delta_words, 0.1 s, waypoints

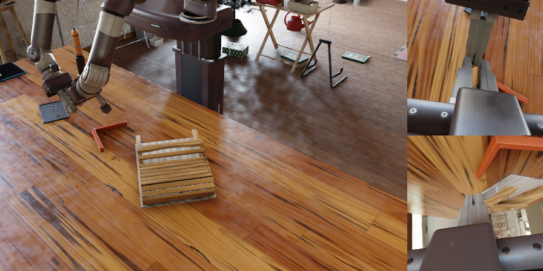R -453 703 1146, 51 72 -48, 68 1 73, 2. L -428 668 1126, -52 71 47, 67 -1 74, 13. Base. Camera 825, 0 58 81, 100 0 0

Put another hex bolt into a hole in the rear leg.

R right 0 close 1 L right 0 tipaway 0 B500499500
